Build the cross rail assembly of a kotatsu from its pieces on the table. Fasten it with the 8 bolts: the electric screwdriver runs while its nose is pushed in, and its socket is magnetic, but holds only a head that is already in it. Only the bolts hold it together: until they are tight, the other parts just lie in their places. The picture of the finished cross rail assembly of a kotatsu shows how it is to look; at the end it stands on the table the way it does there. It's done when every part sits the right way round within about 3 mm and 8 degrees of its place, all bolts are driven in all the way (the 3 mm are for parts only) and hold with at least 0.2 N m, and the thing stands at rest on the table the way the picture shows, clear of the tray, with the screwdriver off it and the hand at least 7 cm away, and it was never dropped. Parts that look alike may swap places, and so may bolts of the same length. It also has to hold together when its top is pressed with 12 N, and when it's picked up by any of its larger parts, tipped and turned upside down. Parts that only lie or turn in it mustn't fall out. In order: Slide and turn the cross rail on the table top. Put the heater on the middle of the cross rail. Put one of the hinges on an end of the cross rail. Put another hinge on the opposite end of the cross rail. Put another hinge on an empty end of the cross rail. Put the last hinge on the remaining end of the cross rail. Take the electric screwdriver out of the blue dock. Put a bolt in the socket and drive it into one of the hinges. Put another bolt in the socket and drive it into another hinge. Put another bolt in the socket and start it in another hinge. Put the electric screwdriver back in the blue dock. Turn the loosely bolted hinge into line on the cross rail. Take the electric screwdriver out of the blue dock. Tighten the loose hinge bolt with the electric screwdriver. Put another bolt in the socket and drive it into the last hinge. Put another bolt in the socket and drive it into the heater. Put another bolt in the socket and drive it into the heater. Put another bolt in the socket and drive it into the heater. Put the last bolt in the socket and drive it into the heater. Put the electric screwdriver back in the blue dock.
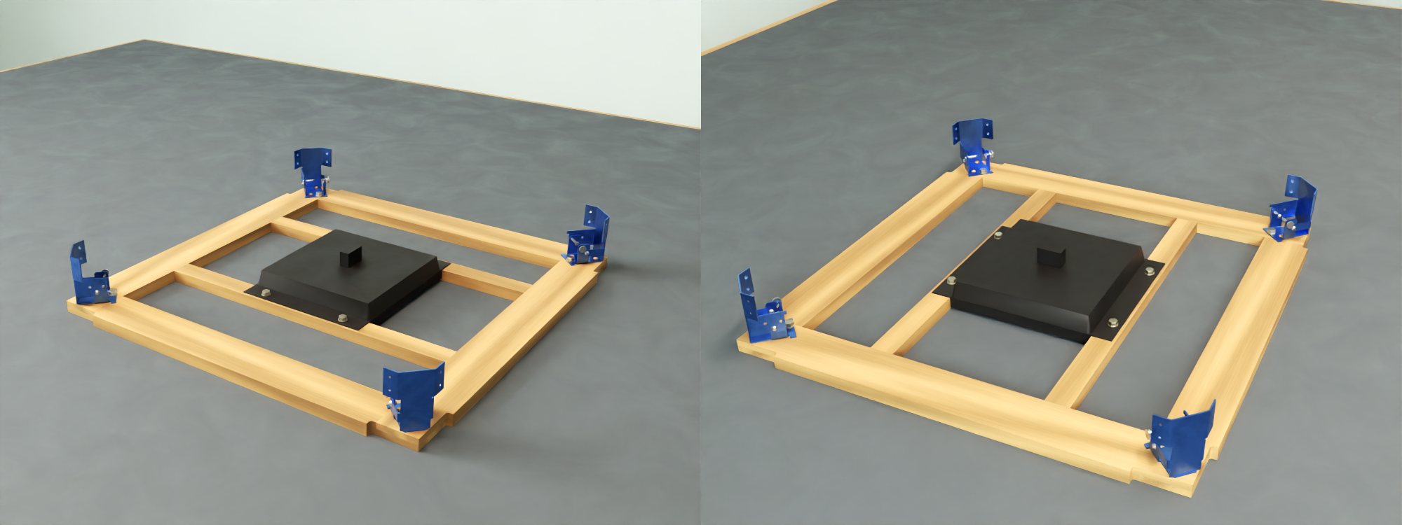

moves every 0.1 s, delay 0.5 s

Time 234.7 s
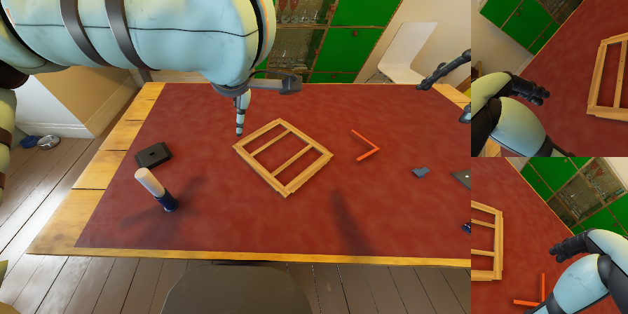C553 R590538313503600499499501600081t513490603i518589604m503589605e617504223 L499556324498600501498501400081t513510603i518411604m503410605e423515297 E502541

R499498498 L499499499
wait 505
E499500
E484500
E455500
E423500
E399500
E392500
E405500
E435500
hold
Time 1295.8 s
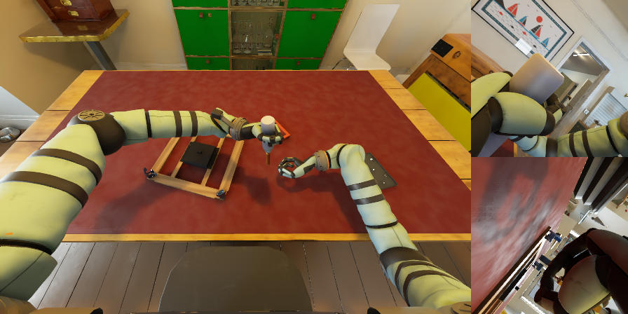C557 R538617322424529559442513419000t515535590i516544591m506537553e596611247 L522573307536492407410522463000t530445586i517470559m505471559e426560302 E500546

R504497496t500501499i500499499m500500502 L498492499
R511496493499502501500t500497500i500503500m500499504 L496490502501499500500
R522496492496506502500t500494501i499506501m500499506 L493489510500496501500m500490488
R533497492494509503500 L491491520499492503500
R541497493492512504500 L489496531499488504500
R545496494491514504500m500500502 L487500539499486504500
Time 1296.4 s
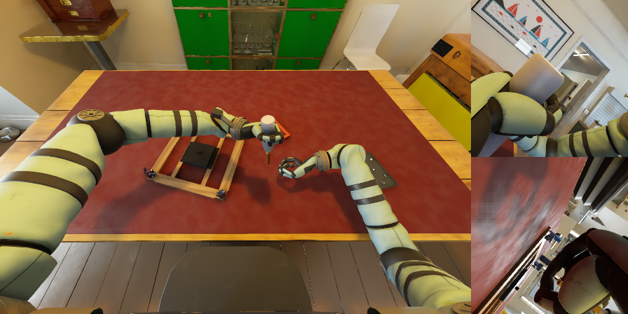C557 R539617321424529559442513419000t515535590i516544591m506537553e597610246 L522571307536492407410522463000t530445585i516470559m505471559e426560302 E500546

R546495494491514505500 L488502542499485504500
R546496493491514505500m500500502 L488502543499484504500
R545497493491514505500 L487502542499484505500
R545497493490515505500m500500502 L486501542498484505500t498497498
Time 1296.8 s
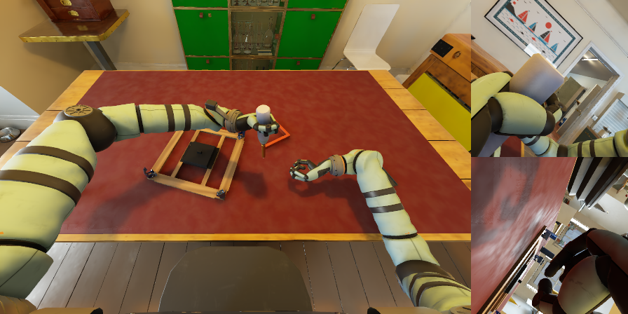C557 R554616318431531566432503427000t515530591i515550592m506536559e603608238 L519569317547492412414518453000t530445585i516470559m505471559e422557302 E500546

R545497493490515504500 L487501542498484504500
R546497493491514504500 L489504538499485504500
R546497494491514505500 L492510527499489504500
R546497495491515505500 L495514515500493502500i502493487
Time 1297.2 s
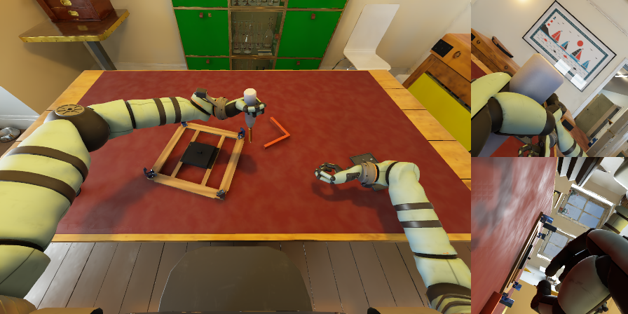C557 R575616316444537574418488444002t515529591i515550592m506536561e609604228 L513571337566494425426511434000t530445585i516470559m505471559e419556302 E500546

R546497495491515504500 L497512506
R545496495491514504500 L499508500500499501500
R545496495490515504500e503496500 L500503498
R544496494491515504500e499501504 L499500498t499496498
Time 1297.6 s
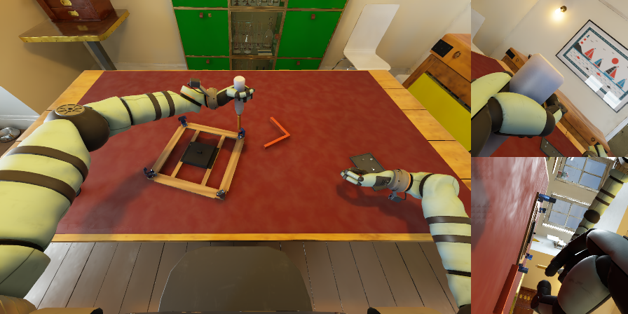C557 R596615313458545579409475466002t515529591i515550592m506536562e614599221 L509574354580496440440505420000t530445585i516470559m505471559e421557302 E500546

R540496495492513504500e501499506
R533497496493511503500
R522498497495507502500
R512499498497504501500e500501504
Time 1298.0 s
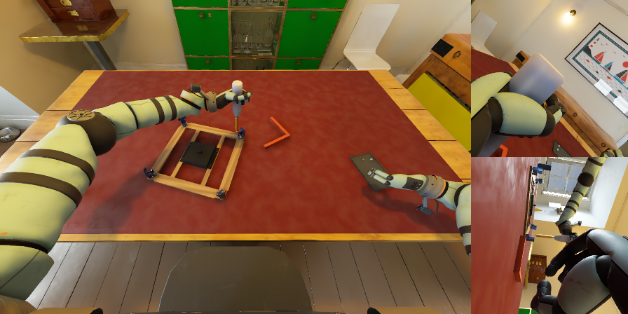C557 R617614311473555579406466492002t515529591i515550592m506536562e617595219 L508579356582496442443504418000t530445585i517470559m505471559e422560302 E500546

hold
R500498499
Lt499495497
hold
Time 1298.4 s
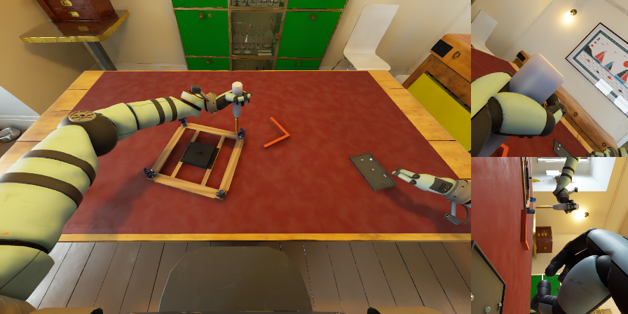C557 R632614309482562576409461510002t515529591i515550592m506536562e618593220 L508579356582497443443504418000t530445586i517470559m505471559e422560302 E500546

hold
hold
hold
hold
